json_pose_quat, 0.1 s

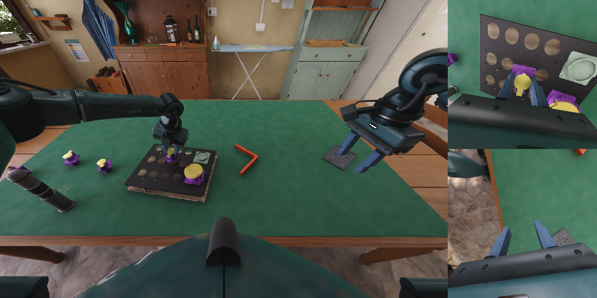R 369 -332 241, -1 0 -100, 98 18 -1, 50. L 531 210 107, 3 24 -97, -15 -96 -24, 31. Base. Head 0 44. Camera 111 0 528, 72 0 -70, 0 -100 0
{"right": {"position": [0.369, -0.332, 0.241], "rotation": [0.003, -0.642, -0.767, 0.002], "gripper": 0.050}, "left": {"position": [0.531, 0.210, 0.107], "rotation": [0.120, -0.990, 0.076, -0.008], "gripper": 0.031}, "base": [0.000, 0.000, 0.000], "head": [0.001, 0.769]}

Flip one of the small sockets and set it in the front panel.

{"right": {"position": [0.369, -0.332, 0.242]}, "left": {"position": [0.531, 0.210, 0.102], "rotation": [0.122, -0.989, 0.077, -0.008], "gripper": 0.000}}
